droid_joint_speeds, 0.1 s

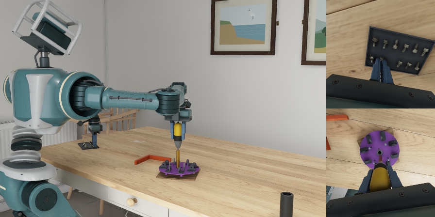R joints 83 59 -81 97 -93 94 13, 475 -318 175, 0 0 -100, 41 -91 0, 36. L joints 62 47 -73 67 75 -79 -7, 536 366 15, 0 0 -100, 44 90 0, 4. Torso joints 366. Base. Camera -783 -1405 543, 72 68 -14, 68 -73 0

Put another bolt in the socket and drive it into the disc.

[-0.03, 0.01, -0.01, 0.01, -0.02, -0.03, 0.00, 1.00, 0.00, 0.00, 0.00, 0.00, 0.00, 0.00, 0.00, 1.00, -0.001, 0.000, 0.000, 0.00]
